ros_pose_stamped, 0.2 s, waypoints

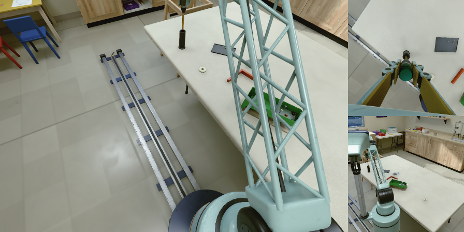R 1043 203 277, 0 1 -100, -43 -90 -1, 33. Base. Head 2 57. Camera 51 213 664, 55 2 -84, 4 -100 0
pose: {position: {x: 1.0432, y: 0.2028, z: 0.2774}, orientation: {x: -0.976, y: 0.219, z: 0.000, w: 0.004}}
gripper: {position: 0.0326}
base: {forward: 0.0000, left: 0.0000, turn_left: 0.000}
head: {pan: 0.043, tilt: 0.989}

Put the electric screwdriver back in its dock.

pose: {position: {x: 1.0442, y: 0.2027, z: 0.2630}, orientation: {x: -0.975, y: 0.222, z: -0.004, w: 0.004}}
gripper: {position: 0.0002}
base: {forward: -0.0002, left: 0.0000, turn_left: 0.001}
